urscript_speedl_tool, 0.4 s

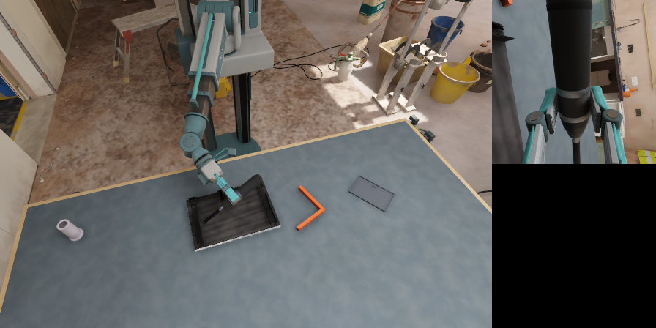R -61 735 433, 63 29 -72, 0 -93 -37, 34. Base. Camera 909, -2 79 61, 100 3 0

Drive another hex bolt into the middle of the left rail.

speedl(in_tool([-0.080, 0.039, -0.062, -0.16, 0.18, 0.98]), a=5)
rq_move(255)
set_base([0.000, 0.000, 0.000])
